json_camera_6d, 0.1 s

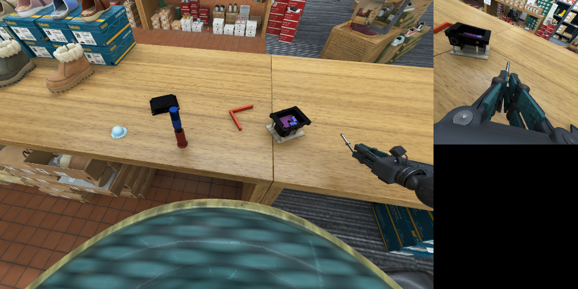R 526 27 658, -15 -41 90, 99 -14 10, 5. Base. Camera 654, 0 -59 -81
{"arm": {"position": [0.526, 0.027, 0.658], "rotation": [-0.085, -0.902, -0.423, 0.985, -0.140, 0.101], "gripper": 0.005}, "base": [0.000, 0.000, 0.000]}

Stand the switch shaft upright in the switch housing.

{"arm": {"position": [0.527, 0.025, 0.658], "rotation": [-0.085, -0.902, -0.424, 0.985, -0.140, 0.101], "gripper": 0.000}, "base": [0.000, 0.000, 0.000]}
